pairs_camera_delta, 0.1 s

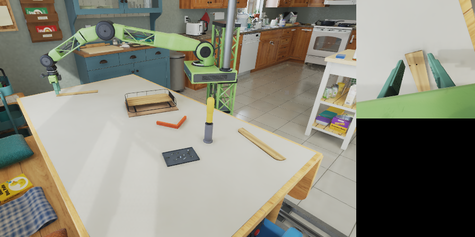R -904 -199 1625, 0 88 48, -29 -46 84, 56. Base. Camera 600, -1 -89 -47

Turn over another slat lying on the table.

position x=+0 y=+2 z=+0 grip=-3 | base forward=+0 left=+0 turn_left=+0.0
